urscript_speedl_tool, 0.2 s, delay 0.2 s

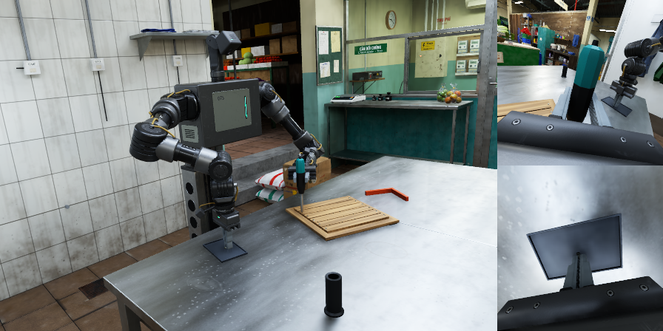R -109 573 1156, 1 100 0, -52 1 85, 2. L 170 425 1366, -19 -1 -98, -98 0 19, 32. Base. Camera 588, -2 25 97, 100 7 0

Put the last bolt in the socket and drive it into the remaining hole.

speedl(in_tool([-0.002, 0.002, -0.030, 0.00, 0.00, 0.00]), a=5) # right
rq_move(247) # right
speedl(in_tool([-0.006, 0.000, 0.000, 0.00, 0.00, 0.00]), a=5) # left
rq_move(254) # left
set_base([0.000, 0.000, 0.00])
